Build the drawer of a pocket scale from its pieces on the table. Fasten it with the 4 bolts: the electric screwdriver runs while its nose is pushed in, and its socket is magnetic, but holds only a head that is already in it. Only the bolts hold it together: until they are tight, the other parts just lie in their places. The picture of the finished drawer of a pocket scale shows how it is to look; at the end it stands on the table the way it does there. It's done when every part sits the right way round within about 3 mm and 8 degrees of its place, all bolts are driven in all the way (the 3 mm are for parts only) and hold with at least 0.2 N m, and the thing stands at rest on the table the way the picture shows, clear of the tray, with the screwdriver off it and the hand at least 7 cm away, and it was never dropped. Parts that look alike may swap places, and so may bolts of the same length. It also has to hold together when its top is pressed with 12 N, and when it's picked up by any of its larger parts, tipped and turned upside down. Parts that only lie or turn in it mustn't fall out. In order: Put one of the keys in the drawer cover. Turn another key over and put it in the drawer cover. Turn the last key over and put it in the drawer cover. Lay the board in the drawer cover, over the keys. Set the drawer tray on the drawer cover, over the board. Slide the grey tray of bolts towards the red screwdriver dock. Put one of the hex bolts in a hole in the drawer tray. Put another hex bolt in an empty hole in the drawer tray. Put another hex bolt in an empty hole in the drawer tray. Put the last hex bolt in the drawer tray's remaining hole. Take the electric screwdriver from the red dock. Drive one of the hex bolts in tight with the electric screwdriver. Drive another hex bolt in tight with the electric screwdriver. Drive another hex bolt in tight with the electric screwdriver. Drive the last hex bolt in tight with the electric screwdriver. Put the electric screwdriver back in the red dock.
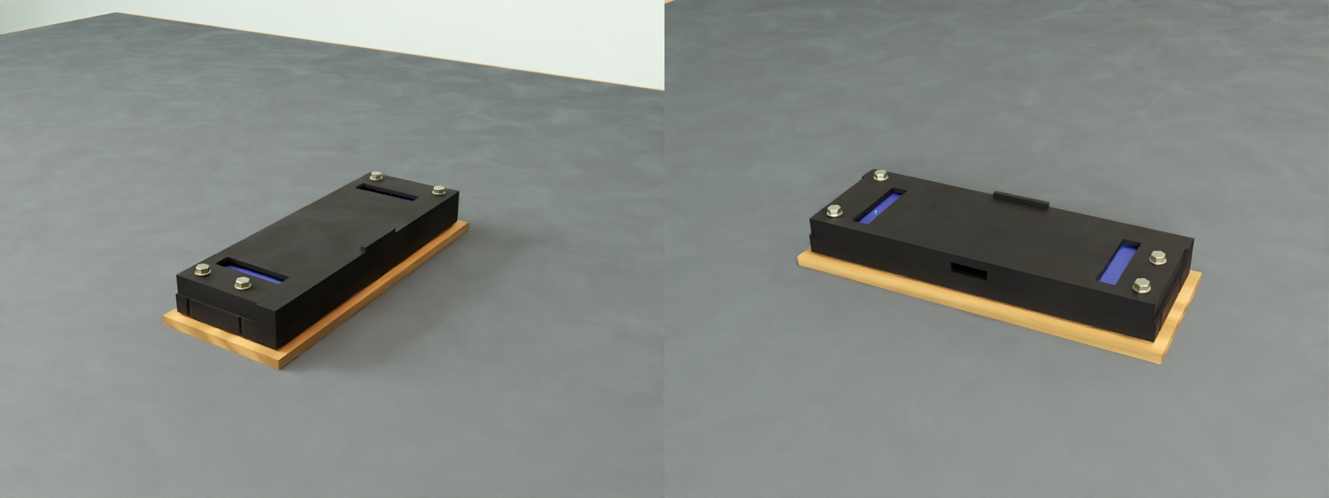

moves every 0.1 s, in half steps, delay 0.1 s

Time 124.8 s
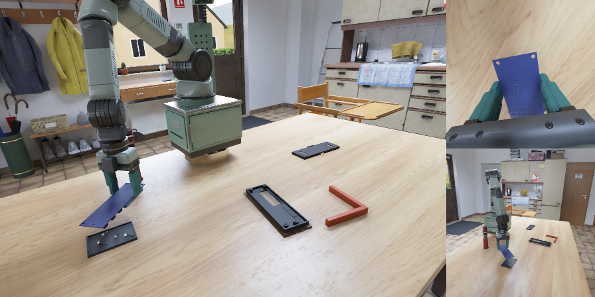C522 R425591400500600500598500481062e423459436

R606496480500482498500
R603496485500482498500
R604498489500482500500
R601496494500482500500
R604496497500482500500
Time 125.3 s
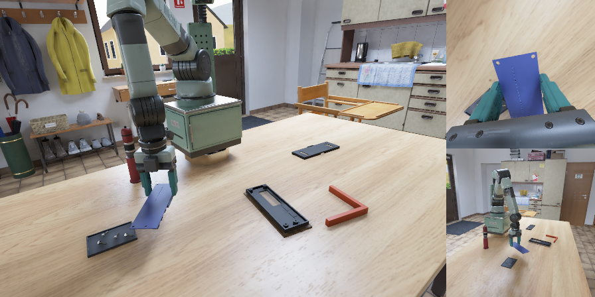C522 R453590396500600500600500497062e441457428

R601496502500484500500
R606496505500482500500
R605496508500482500500
R606496511500482498500
R605496516500482498500e565498499
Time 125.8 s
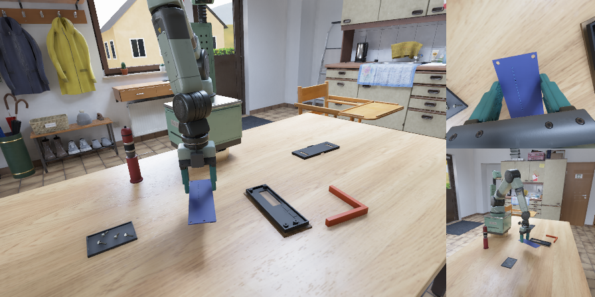C522 R480589398500600500599500512062e461455425

R601496517500482500500
R603496518500482500500
R602496523500482500500
R601496525500484500500
R597504526500484500500e565508507
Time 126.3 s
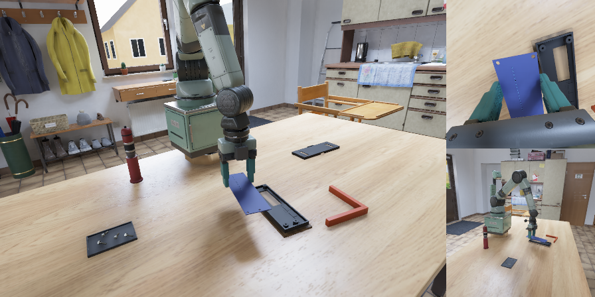C522 R506589404500600500596500528062e479455426

R590516523500484498500
R563530515500488498500
R537538508
R515536503
R504526501
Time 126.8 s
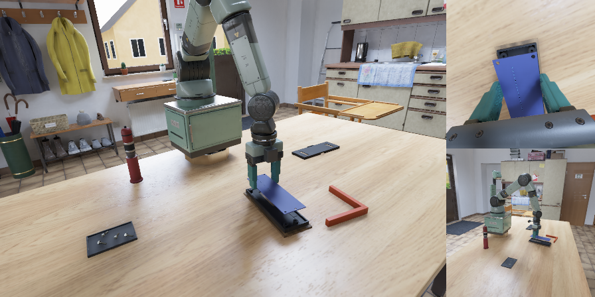C522 R523595409500600500593500537062e494460426

R502516501
R500512500
R500508500
R500506500
R500502500
